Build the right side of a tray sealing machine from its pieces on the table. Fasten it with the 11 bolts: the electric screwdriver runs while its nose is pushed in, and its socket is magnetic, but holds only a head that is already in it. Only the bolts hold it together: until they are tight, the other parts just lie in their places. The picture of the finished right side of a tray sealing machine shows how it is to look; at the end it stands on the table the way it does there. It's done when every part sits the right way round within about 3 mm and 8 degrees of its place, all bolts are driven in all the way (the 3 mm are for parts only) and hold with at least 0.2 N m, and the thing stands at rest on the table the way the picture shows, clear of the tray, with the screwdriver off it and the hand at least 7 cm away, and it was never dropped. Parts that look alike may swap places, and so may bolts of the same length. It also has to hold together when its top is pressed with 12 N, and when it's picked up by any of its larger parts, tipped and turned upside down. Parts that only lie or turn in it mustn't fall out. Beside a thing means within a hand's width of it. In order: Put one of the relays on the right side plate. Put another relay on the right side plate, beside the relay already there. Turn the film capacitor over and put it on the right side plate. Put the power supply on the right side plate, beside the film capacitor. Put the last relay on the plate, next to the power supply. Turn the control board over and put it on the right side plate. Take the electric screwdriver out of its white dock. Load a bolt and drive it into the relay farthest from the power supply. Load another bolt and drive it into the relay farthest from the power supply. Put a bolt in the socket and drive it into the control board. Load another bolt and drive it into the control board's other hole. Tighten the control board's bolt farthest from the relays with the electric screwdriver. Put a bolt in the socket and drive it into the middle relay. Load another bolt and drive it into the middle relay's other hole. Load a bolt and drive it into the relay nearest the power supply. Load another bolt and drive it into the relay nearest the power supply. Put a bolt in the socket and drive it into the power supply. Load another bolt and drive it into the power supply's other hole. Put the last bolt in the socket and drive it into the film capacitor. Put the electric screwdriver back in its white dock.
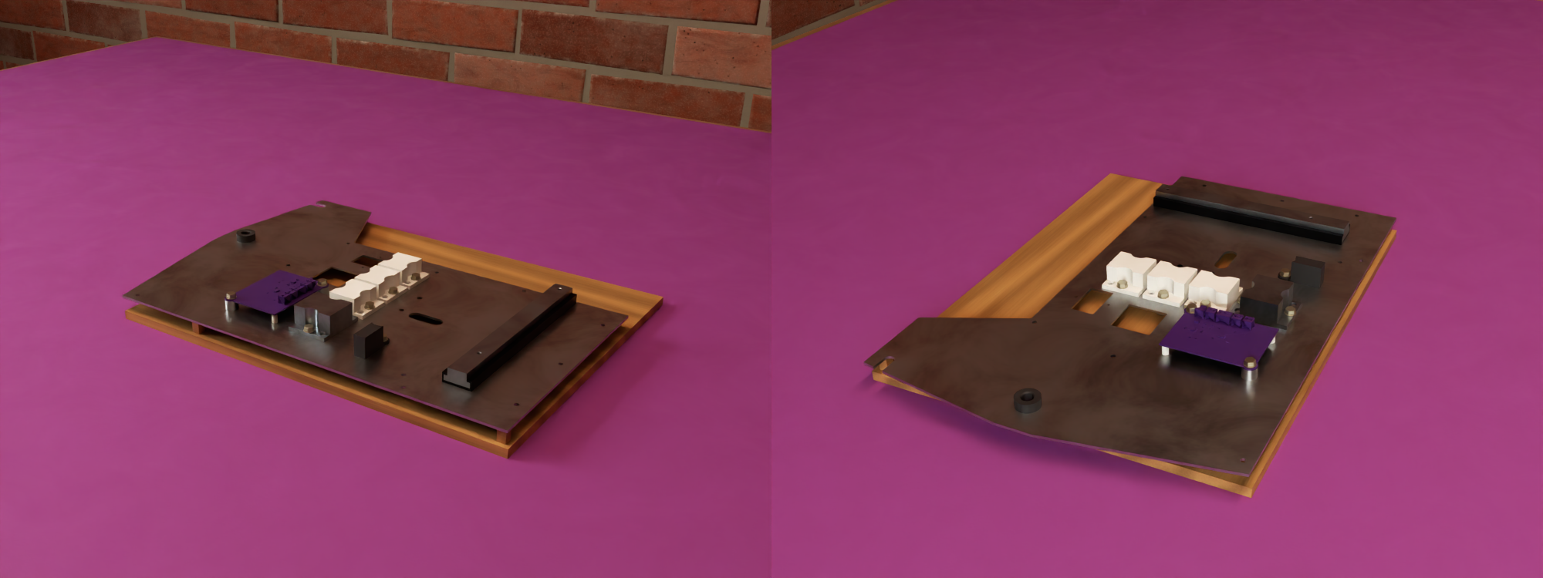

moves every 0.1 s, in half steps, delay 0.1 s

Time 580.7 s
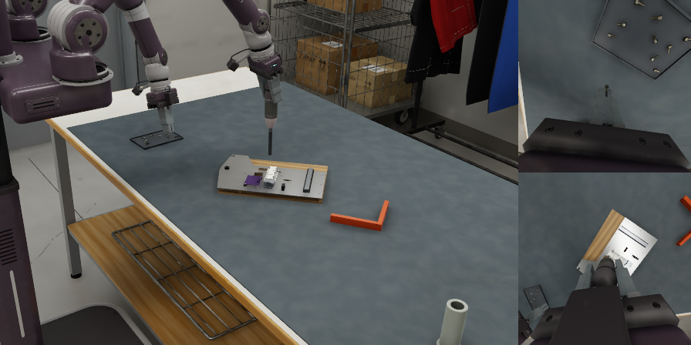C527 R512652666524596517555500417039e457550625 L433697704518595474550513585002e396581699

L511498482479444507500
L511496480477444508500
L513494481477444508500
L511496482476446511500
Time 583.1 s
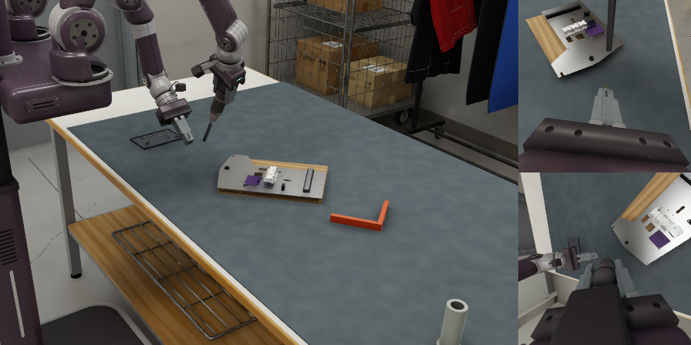C527 R476648658488584553566547441038e449543609 L452695680550567446424504435002e406591700

R481510522 L511514482495494503500
R489504509 L504508489
hold
hold
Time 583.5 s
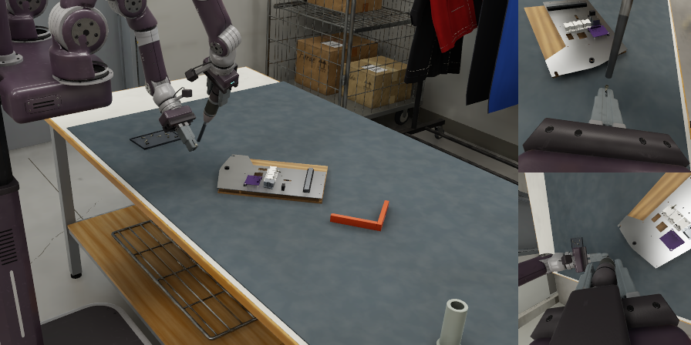C527 R473651662488584554566547441038e448544611 L455698678551566445427499431002e407593699

hold
hold
L500496500
hold
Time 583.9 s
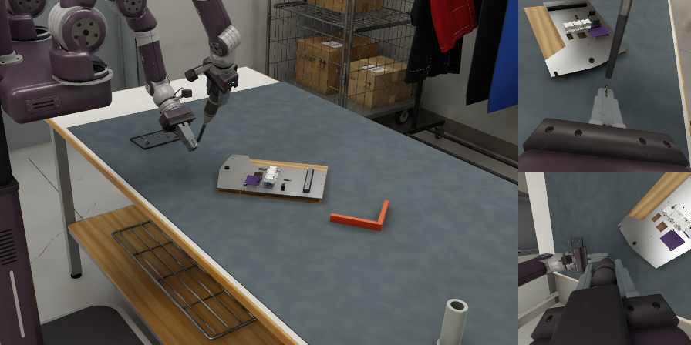C527 R473651662488584554566547441038e448544611 L455698677551566445427499431002e407593699

R497494499
Re497506497
hold
Re490512492
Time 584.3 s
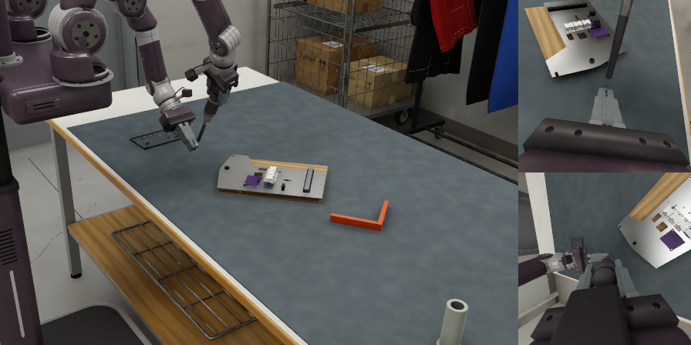C527 R473651662488584554566547441038e448544611 L455698678551566445427499431002e407593698

Re487516491
hold
R497496499e490512493
hold
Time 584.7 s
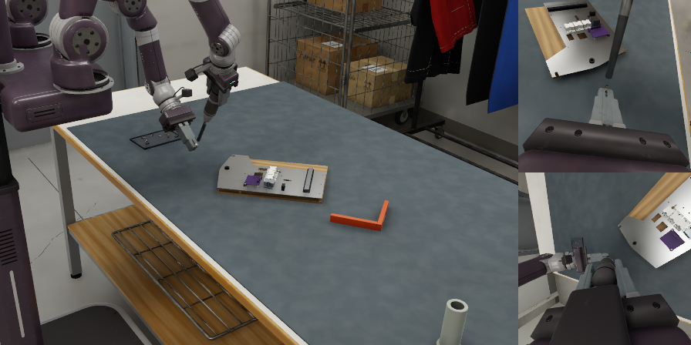C527 R473651662488584554566547441038e445547609 L455697678551566445427499431002e407593698

R497498499e493512494 L497500499
hold
hold
hold
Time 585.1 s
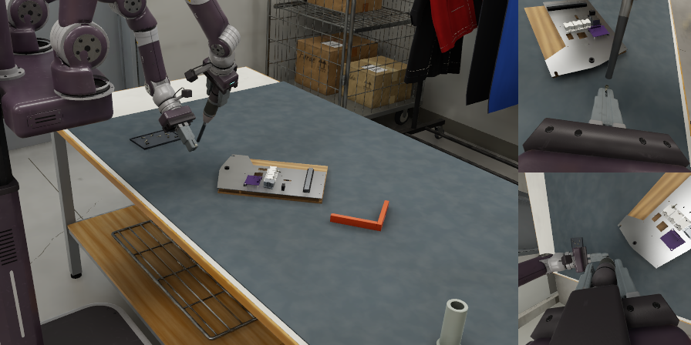C527 R473651662488583554566547441038e443548608 L455698678551566445427499431002e407593698

hold
L499498498
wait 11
R496498500
R492502502
